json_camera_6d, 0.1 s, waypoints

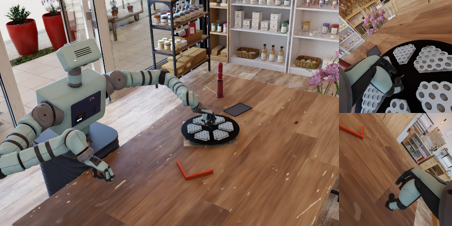R -253 263 1347, 7 87 48, 89 16 -42, 18, tips 14 18 91, 14 60 92, 5 36 62. L 216 68 1861, 18 95 25, -84 28 -46, 6, tips 14 -26 90, 15 -53 92, 5 -37 63. Base. Camera 1007, -7 -87 -48
{"right": {"position": [-0.253, 0.263, 1.347], "rotation": [0.443, -0.459, 0.770, 0.894, 0.158, -0.420], "gripper": 0.018, "thumb": [0.014, 0.018, 0.091], "index": [0.014, 0.060, 0.092], "middle": [0.005, 0.036, 0.062]}, "left": {"position": [0.216, 0.068, 1.861], "rotation": [0.510, 0.133, -0.850, -0.842, 0.280, -0.461], "gripper": 0.006, "thumb": [0.014, -0.026, 0.090], "index": [0.015, -0.053, 0.092], "middle": [0.005, -0.037, 0.063]}, "base": [0.000, 0.000, 0.000]}

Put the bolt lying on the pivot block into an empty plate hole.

{"right": {"position": [-0.253, 0.263, 1.347], "rotation": [0.432, -0.461, 0.775, 0.899, 0.152, -0.410], "gripper": 0.017, "thumb": [0.013, 0.018, 0.091], "index": [0.014, 0.060, 0.092], "middle": [0.005, 0.037, 0.062]}, "left": {"position": [0.218, 0.077, 1.861], "rotation": [0.538, 0.123, -0.834, -0.823, 0.292, -0.488], "gripper": 0.006, "thumb": [0.014, -0.026, 0.090], "index": [0.015, -0.052, 0.092], "middle": [0.005, -0.037, 0.062]}, "base": [0.000, 0.000, 0.000]}
